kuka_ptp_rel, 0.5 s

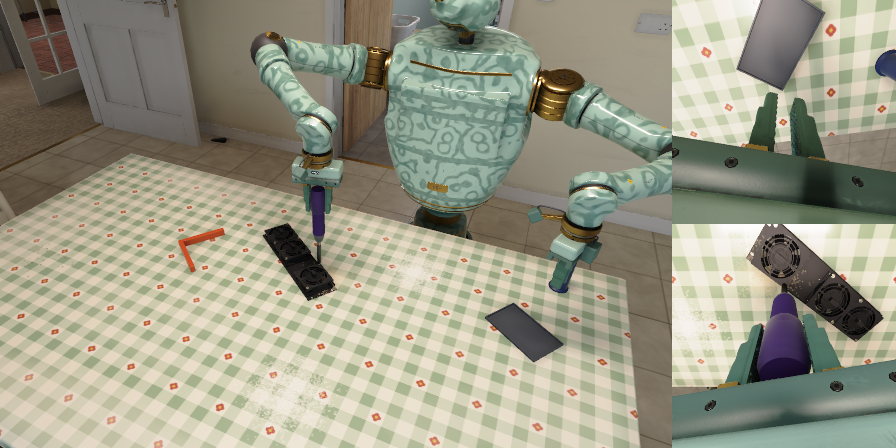R joints 120 43 -121 107 125 -84 69, 478 -219 209, 1 0 -100, 23 -97 0, 37. L joints 79 64 -75 108 117 -110 146, 457 335 171, 0 0 -100, -93 38 0, 15. Torso joints 308. Base. Camera 1306 205 821, -74 -34 -58, -42 91 1

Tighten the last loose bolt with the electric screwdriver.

R: PTP_REL {A1 -0.21, A2 -0.10, A3 0.03, A4 -0.26, A5 -0.09, A6 0.08, A7 -0.15}
R: GRIP(27.3)
